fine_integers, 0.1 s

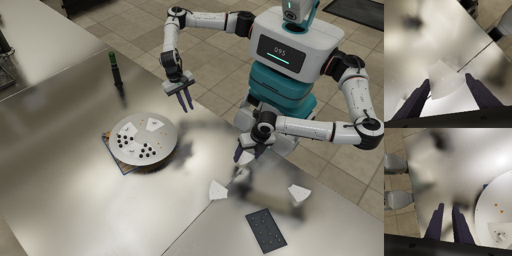R 439 -226 136, -14 27 -95, 91 -34 -23, 20. L 435 107 71, -2 -15 -99, -83 55 -7, 82. Base. Camera 1085 381 1025, -49 -44 -76, -68 73 1
43858,-22580,13584,-23490,-15821,-553,1950,43493,10668,7115,14331,-26874,1938,8211,0,0,0

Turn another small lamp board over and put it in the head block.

44824,-19030,14007,-22673,-14273,-932,1950,44144,11032,7982,13884,-26067,3794,7635,0,0,2
